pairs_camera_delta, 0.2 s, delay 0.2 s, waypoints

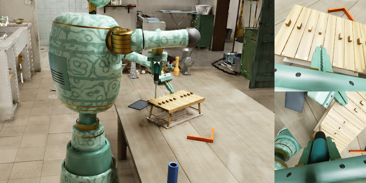R 111 -106 1717, -2 94 34, 100 3 -4, 31. L 214 0 1831, 50 81 -31, -74 21 -64, 2. Base. Camera 1507, 2 -94 -34

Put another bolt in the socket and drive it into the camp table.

R: position x=+0 y=+3 z=+1 rotation rx=+0.4 ry=+0.1 rz=+0.5 grip=-31 | L: position x=+0 y=+6 z=+2 rotation rx=-0.1 ry=+0.0 rz=-0.1 grip=+1 | base forward=+0 left=+0 turn_left=+0.0
